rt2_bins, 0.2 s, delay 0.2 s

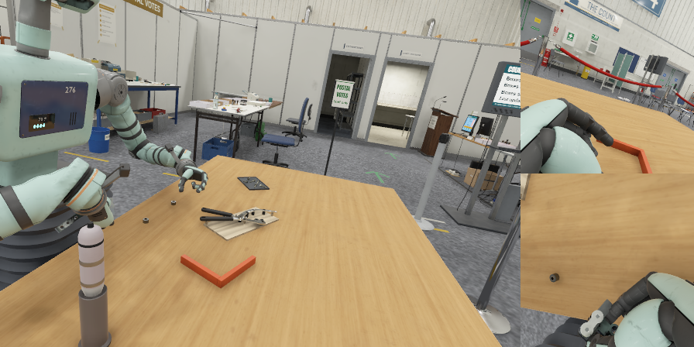R 296 -66 118, -57 81 -14, 25 1 -97, 2, tips 13 29 104, 13 49 105, 6 38 52. L 426 120 122, 13 -93 -33, -99 -8 -14, 24, tips 12 -14 104, 13 -64 106, 5 -37 62. Base. Camera 746 -626 449, -16 94 -30, 97 21 14

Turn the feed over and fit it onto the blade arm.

0 145 145 129 137 147 112 255 128 128 128 128 128 128 128 128 128 128 128 128 128 128 128 180 128 128 128 128 128 128 128 128 128 128 128 128
